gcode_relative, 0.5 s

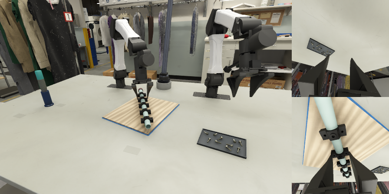R 297 -31 54, 28 15 -95, -46 89 0, 48. L 313 402 126, 40 13 -91, -31 95 0, 61. Camera 971 268 381, -84 -35 -41, -37 93 -4

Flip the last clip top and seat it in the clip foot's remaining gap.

T1 G91 G1 X0.3 Y0.5 Z0.1 A0.0 B0.0 C0.0 S61.4
T2 G91 G1 X-0.3 Y0.1 Z0.0
